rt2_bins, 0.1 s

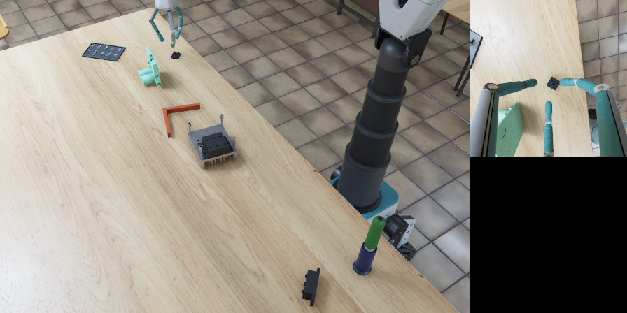R 406 -740 76, -1 0 -100, -74 68 1, 53, tips 0 -33 200, 28 16 200, -28 16 200. Base. Camera 1092 786 1141, -38 -58 -72, -84 54 1

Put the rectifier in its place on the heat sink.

0 127 129 120 128 127 126 178 128 128 128 128 128 128 128 128 128 128 128 128
